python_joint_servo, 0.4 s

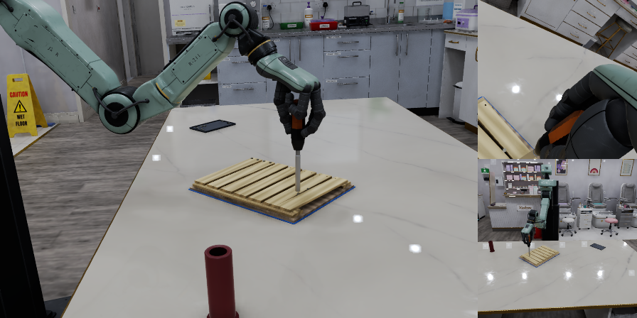R joints -2 36 94 -11 -94 14, 761 5 177, 1 0 -100, 96 -27 1, 19, tips 20 36 148, 30 72 150, 8 76 149, -13 52 68. Torso joints 564. Base. Camera 870 -999 445, -23 92 -32, 97 22 -5
arm.servo_j([-0.035, 0.634, 1.644, -0.185, -1.649, 0.238])
arm.gripper.move(0.019)
arm.move_thumb(0.020, 0.036, 0.148)
arm.move_index(0.030, 0.072, 0.150)
arm.move_middle(0.008, 0.076, 0.149)
arm.move_ring(-0.013, 0.052, 0.068)
torso.move(0.564)
base.move(0.000, 0.000, 0.000)

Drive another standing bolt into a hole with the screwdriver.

arm.servo_j([-0.022, 0.675, 1.639, -0.178, -1.682, 0.224])
arm.gripper.move(0.004)
arm.move_thumb(0.025, 0.075, 0.131)
arm.move_index(0.027, 0.052, 0.142)
arm.move_middle(0.007, 0.055, 0.139)
